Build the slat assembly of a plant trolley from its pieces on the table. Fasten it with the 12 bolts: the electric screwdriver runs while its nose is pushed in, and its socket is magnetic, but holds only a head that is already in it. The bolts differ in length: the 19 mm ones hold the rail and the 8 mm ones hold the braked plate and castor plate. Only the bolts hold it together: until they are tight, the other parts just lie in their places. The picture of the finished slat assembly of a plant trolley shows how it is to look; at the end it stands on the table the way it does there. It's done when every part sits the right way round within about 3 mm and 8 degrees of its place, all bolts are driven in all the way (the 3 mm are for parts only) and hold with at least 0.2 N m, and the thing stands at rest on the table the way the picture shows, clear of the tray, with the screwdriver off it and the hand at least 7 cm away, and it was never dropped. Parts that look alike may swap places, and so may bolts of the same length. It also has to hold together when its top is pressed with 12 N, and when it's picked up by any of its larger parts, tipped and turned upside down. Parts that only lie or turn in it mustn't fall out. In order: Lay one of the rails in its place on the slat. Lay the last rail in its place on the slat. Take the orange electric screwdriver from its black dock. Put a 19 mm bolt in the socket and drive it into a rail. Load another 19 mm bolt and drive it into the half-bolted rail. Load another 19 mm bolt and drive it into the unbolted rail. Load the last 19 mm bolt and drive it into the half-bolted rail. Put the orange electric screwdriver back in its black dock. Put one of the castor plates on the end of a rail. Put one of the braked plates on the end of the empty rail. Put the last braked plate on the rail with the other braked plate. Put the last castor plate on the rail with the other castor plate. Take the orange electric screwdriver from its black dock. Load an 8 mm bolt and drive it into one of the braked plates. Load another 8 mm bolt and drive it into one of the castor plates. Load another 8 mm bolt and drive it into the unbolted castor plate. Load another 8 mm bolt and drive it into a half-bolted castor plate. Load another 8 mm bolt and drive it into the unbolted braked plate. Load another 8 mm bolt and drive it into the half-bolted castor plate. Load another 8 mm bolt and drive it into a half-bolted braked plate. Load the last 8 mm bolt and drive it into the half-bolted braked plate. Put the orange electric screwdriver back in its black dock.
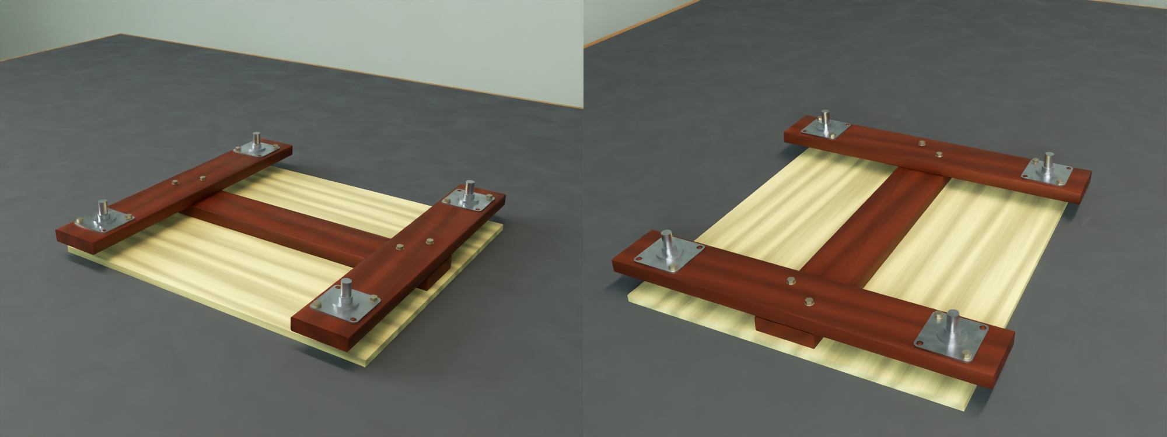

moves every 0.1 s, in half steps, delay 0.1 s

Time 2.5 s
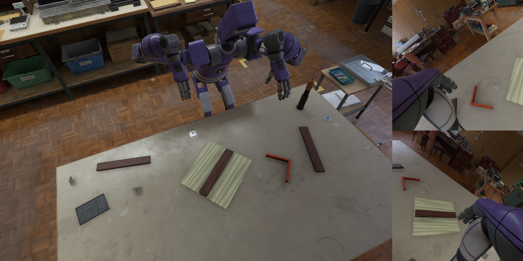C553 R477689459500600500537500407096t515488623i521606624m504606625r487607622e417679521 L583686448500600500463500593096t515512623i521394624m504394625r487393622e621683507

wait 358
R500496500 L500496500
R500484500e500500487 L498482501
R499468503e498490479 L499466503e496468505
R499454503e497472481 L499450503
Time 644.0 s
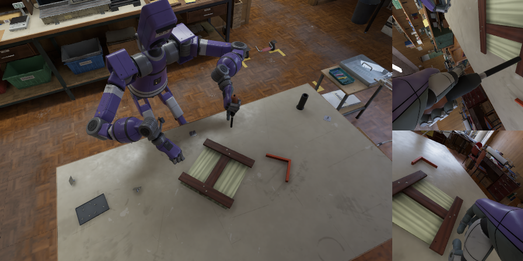C553 R465738389499600500584501446005t518533607i518561608m506543574r490541566e375712418 L547703430582534455551490585000t565404578i521471572m505475565r489476558e552694538

B503522501
B503519500
B503516500
B503513500
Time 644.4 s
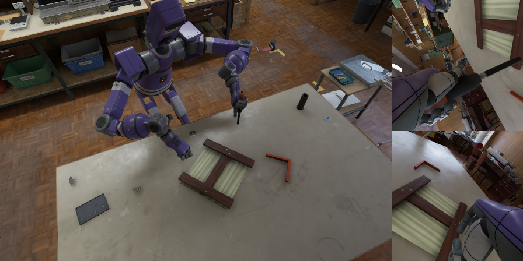C553 R474738394499600500584501446005t518533607i518561608m506543574r490541566e384712422 L557703436582534455551490585000t565404578i521471572m505475565r489476558e560694543

B502511500
B501508500
B501504500
hold
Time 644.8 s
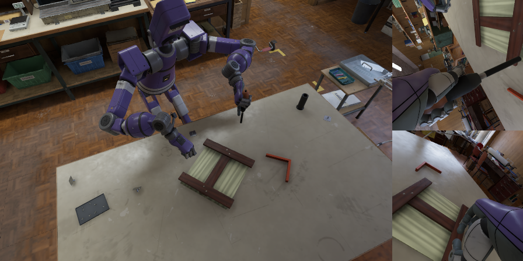C553 R478738396499600500584501446005t518533607i518561608m506543574r490541566e388712424 L561703437582534455551490585000t565404578i521471572m505475565r489476558e565694545

hold
hold
hold
hold
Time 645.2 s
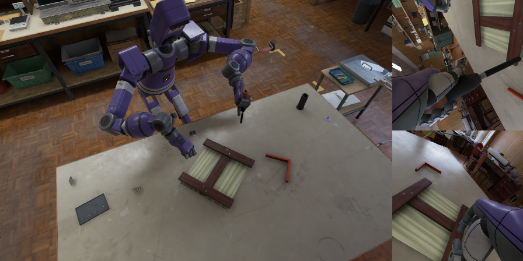C553 R478738396499600500584501446005t518533607i518561608m506543574r490541566e388712424 L561703437582534455551490585000t565404578i521471572m505475565r489476558e565694545

hold
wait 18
L504498503
L509498509501498502500
L521500518501494502500
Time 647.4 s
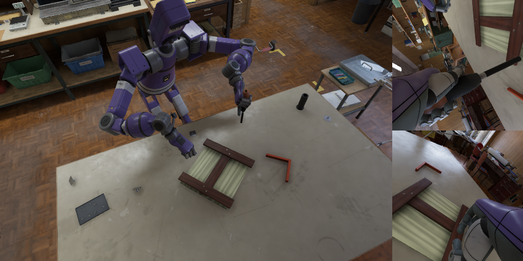C553 R478738396499600500584501446005t518533607i518561608m506543574r490541566e388712424 L562703438583534455551490586000t565404578i521471572m505475565r489476558e565694545

L535502529500490500500
L553504540500486500500
L568504552501484502500
L576504559501482502500
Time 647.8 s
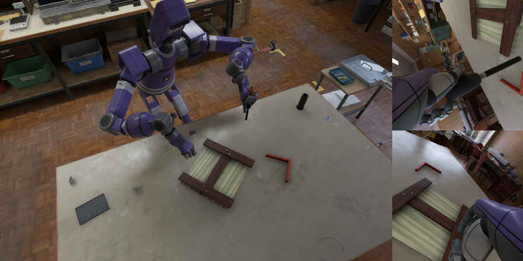C553 R478738396499600500584501446005t518533607i518561608m506543574r490541566e388712424 L569704443585534460545490589000t565404578i521471572m505475565r489476558e565694551

L581504564500480500500
L581506564500478500500
L579506560501478502500e493486551
L580506562501478502500
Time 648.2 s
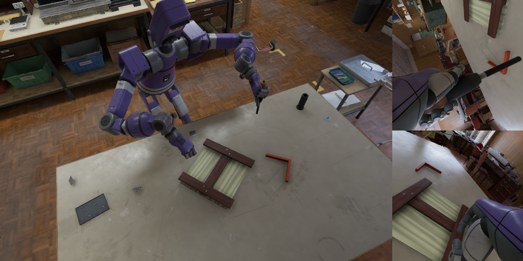C553 R478738396499600500584501446005t518533607i518561608m506543574r490541566e388712424 L588705458591534475530490595000t565404578i521471572m505475565r489476558e565693564

L578504563500480500500
L578506563500480500500
L580502562500478500500
L579504560501478502500
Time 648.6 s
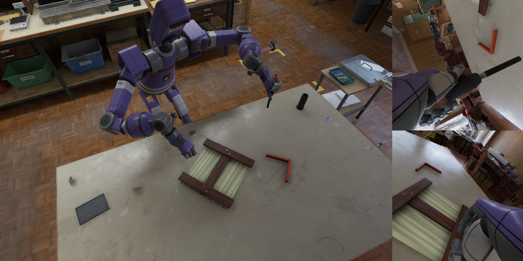C553 R478738396499600500584501446005t518533607i518561608m506543574r490541566e388711425 L605706472593534489515490598000t565404578i521471572m505475565r489476558e563691574

L578506563501480502500
L578506563501480502500
L579506565500480500500
L578504563500480500500
